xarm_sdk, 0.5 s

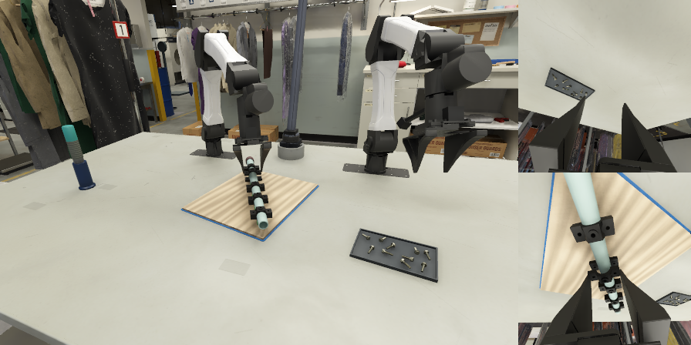R 299 -32 66, 28 15 -95, -46 89 1, 48. L 313 402 126, 40 13 -91, -31 95 0, 61. Camera 971 268 381, -84 -35 -41, -37 93 -4
right.set_servo_cartesian([298.7, -31.9, 65.8, 179.6, 18.7, -152.7])
right.set_gripper_position(548)
left.set_servo_cartesian([313.1, 402.3, 125.8, -179.7, 24.7, -161.9])
left.set_gripper_position(696)

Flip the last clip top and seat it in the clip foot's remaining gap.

right.set_servo_cartesian([296.5, -31.2, 57.9, 179.7, 18.6, -152.7])
right.set_gripper_position(514)
left.set_servo_cartesian([313.4, 402.3, 125.8, -179.8, 24.6, -162.0])
